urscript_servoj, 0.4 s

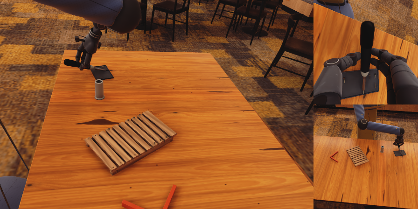R joints 67 5 -95 81 -71 1 79, 587 240 67, -34 25 -90, 15 97 21, 23, tips 0 -23 176, 15 22 178, -15 22 178. Torso joints 863. Base. Camera 274 -962 708, 46 67 -58, 86 -50 10
servoj([1.1617, 0.0942, -1.6501, 1.4186, -1.2350, 0.0219, 1.3847])
rq_move(217)
set_thumb([0.000, -0.023, 0.176])
set_index([0.015, 0.022, 0.178])
set_middle([-0.015, 0.022, 0.178])
set_torso([0.863])
set_base([0.000, 0.000, 0.0000])

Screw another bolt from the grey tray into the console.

servoj([1.1630, 0.0929, -1.6494, 1.4160, -1.2356, 0.0231, 1.3835])
rq_move(242)
set_thumb([0.000, 0.000, 0.166])
set_index([0.015, 0.004, 0.171])
set_middle([-0.015, 0.005, 0.172])
